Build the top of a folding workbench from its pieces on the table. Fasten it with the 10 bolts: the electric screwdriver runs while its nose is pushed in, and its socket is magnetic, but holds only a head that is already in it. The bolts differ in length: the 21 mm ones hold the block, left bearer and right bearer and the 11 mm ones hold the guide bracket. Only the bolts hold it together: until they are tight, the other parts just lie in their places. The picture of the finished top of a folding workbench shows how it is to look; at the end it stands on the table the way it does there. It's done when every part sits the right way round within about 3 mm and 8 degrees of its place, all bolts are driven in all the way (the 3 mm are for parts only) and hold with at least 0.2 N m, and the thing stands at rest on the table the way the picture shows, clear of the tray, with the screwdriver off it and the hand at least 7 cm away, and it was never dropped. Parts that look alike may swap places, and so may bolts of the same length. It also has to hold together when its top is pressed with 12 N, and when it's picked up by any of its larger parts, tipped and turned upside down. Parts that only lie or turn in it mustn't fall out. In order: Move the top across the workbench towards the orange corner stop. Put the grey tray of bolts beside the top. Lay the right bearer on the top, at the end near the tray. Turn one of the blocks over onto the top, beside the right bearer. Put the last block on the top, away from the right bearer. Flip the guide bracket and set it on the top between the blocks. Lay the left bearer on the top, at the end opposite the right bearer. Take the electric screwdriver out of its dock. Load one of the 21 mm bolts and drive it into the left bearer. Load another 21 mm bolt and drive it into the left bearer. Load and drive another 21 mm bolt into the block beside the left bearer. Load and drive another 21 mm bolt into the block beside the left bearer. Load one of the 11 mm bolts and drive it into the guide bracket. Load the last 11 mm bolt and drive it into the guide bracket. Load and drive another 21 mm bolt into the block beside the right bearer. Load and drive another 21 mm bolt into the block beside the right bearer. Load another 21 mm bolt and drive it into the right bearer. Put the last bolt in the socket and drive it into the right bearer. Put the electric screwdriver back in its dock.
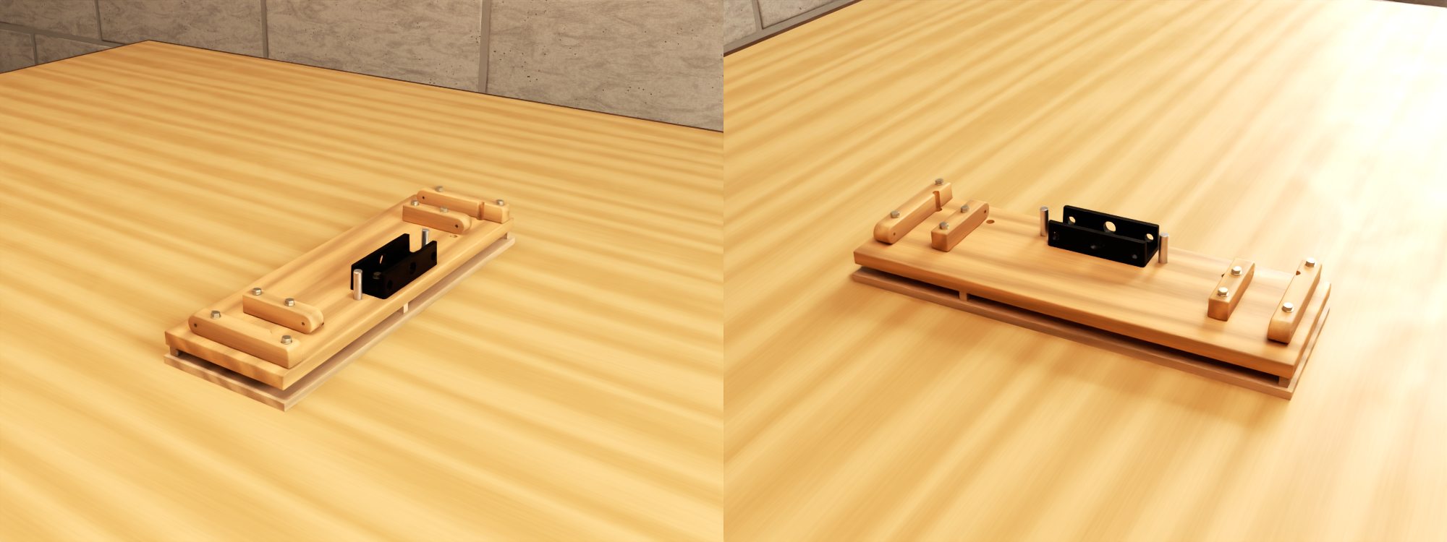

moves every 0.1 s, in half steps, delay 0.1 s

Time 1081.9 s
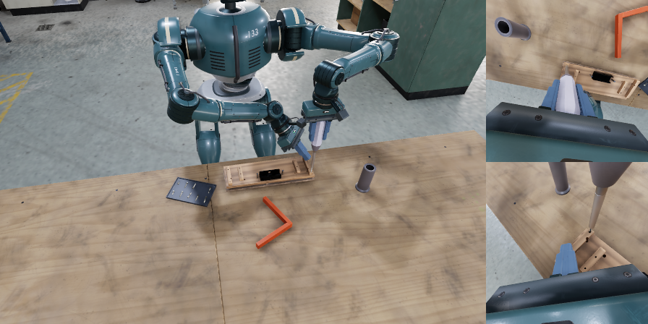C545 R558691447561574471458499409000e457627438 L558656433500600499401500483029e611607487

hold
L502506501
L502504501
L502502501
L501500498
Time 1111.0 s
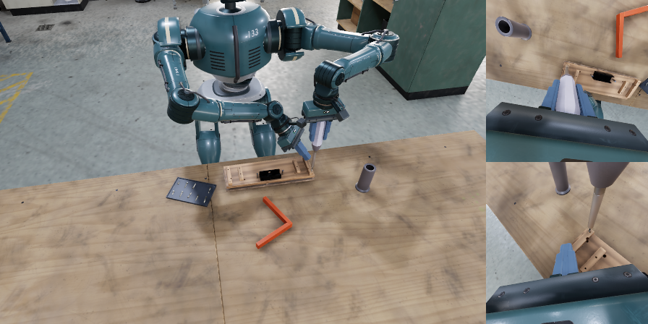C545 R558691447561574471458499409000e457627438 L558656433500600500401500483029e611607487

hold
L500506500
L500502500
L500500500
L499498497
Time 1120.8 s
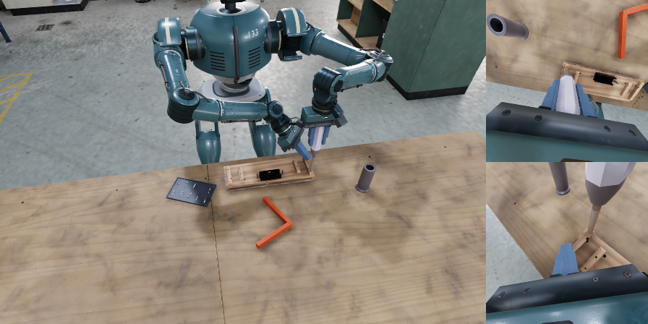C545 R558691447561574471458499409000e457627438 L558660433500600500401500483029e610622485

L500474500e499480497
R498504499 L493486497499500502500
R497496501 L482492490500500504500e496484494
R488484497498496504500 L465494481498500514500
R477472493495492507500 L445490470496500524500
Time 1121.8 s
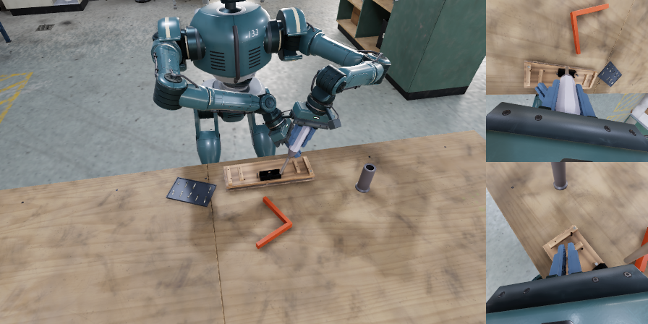C545 R543682442552582475480483403003e446606435 L536652421459591493410458485029e606625481

R400486464485452535500 L466490483494500534500
R398492464486450533500 L482492490496500520500
R397498461489448532500
R396504463491448531500
R397504466491448531504
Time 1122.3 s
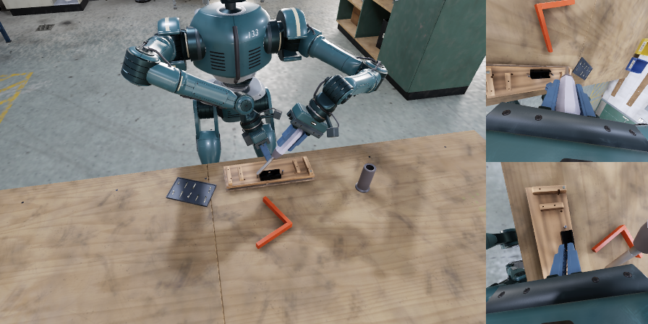C545 R517679432536592483530472409004e429593437 L530650418441580490421440486029e606629482

R398508468494446530500
R401514467497446529500
R401524467497446527500
R401532467500444526500e459514509
R405536467503444525500 Le504494502
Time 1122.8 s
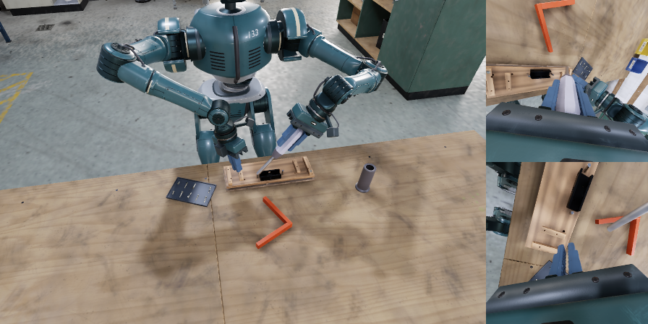C545 R490683423517598492575481436007e414594440 L530651418441580490421440486029e606629482

R412538467503446523500
R424538475503454519500e474530500
R441538481503466514500e477540499
R462530486502478510500
R482522492501488507500
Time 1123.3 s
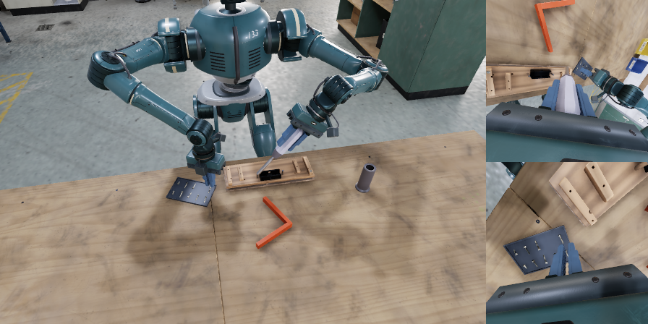C545 R471693417502600499595497470007e408601440 L530651418441580490421440486029e606628482

R493512497
hold
R500502500
hold
hold
hold
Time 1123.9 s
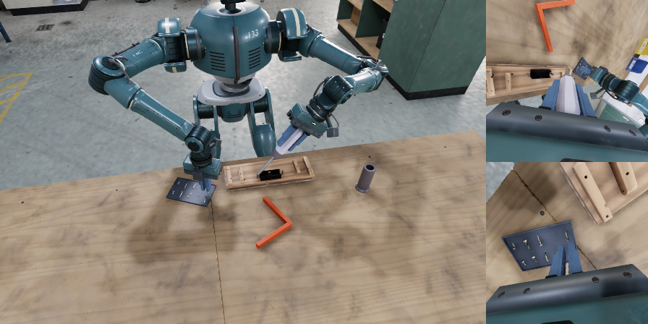C545 R469695416500600499596500473007e408602440 L530651418441580490421440486029e606628482

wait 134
R502506505500498500500
R503512508500496500500
R503520512500494500500
R503522512500494500500
R503522508500496500500
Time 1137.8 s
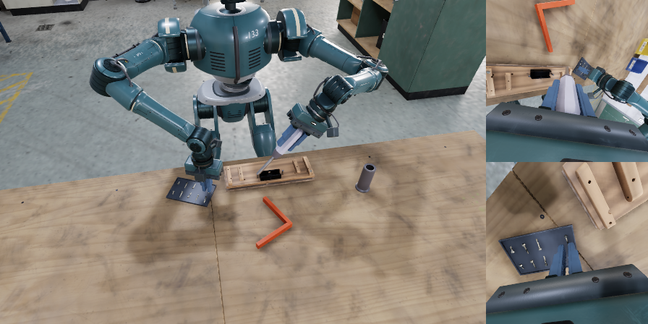C545 R470699418500600499597500477007e409604439 L530651418441580490421440486029e606628482

R503518503498498499500
R501512503
R501506503
R500504500
hold
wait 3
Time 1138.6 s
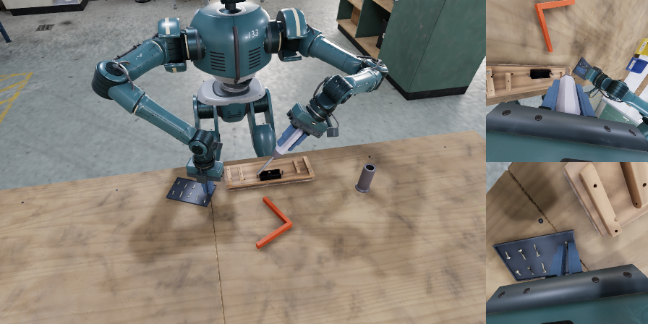C545 R470701419500600499597499478007e410605438 L530651418441580490421440486029e606628482

hold
hold
R500504500500500500493
hold
hold
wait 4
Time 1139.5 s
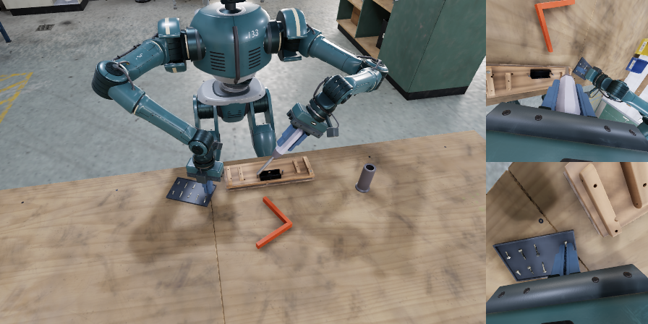C545 R470701419500600499598499478002e410605438 L530651418441580490421440486029e606628482

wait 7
R500502500
R500498500
R500488500
R504474500502506496500
R513466499504512491500
R522460499505524483500
R532456496507534477500
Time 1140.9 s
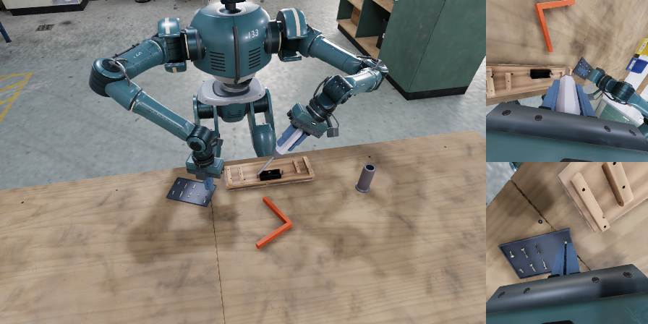C545 R473695419507600501595494469002e407603440 L530651418441580490421440486029e606628482

R541456496512544471500
R549458497516548468500
R552462494521552465500
R555466493523552466500
R555476493527550466500
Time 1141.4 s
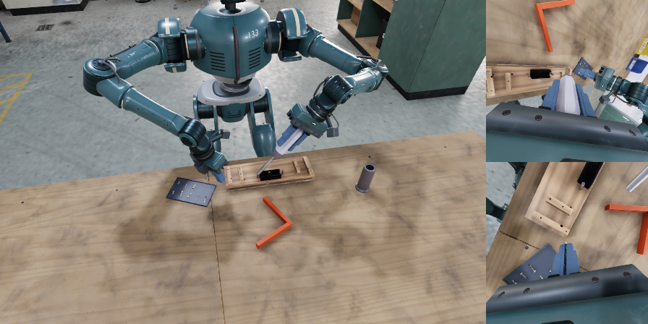C545 R485684417536593506568478430002e401606442 L530651418441580490421440486029e606628482

R556486495529548467500
R557500494534546466500
R560508493535544469500
R553512492531538472500e510542496
R544510493527530477500 Le500500500
